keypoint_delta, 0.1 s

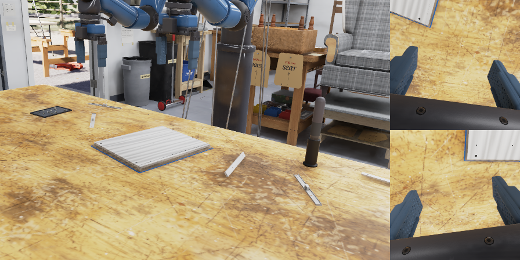R -340 196 1255, 0 100 0, 83 0 -56, 94. L -42 147 1003, 0 100 0, 83 0 -56, 94. Base. Camera 1244, 2 32 95, 100 -5 0

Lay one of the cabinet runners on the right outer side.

R499501502520501486481501514 L500500500
